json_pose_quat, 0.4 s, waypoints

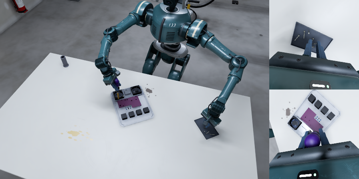R 591 -42 189, -13 40 -91, 95 30 -1, 32. L 426 538 50, -1 -2 -100, -38 -92 2, 16. Base. Camera 1161 493 1136, -51 -36 -78, -58 82 0
{"right": {"position": [0.591, -0.042, 0.189], "rotation": [0.176, -0.578, -0.787, -0.126], "gripper": 0.032}, "left": {"position": [0.426, 0.538, 0.050], "rotation": [0.011, 0.981, -0.194, -0.002], "gripper": 0.016}, "base": [0.000, 0.000, 0.000]}

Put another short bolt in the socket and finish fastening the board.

{"right": {"position": [0.593, -0.048, 0.168], "rotation": [0.170, -0.575, -0.790, -0.124], "gripper": 0.000}, "left": {"position": [0.425, 0.541, 0.031], "rotation": [0.001, 0.983, -0.185, -0.002]}}
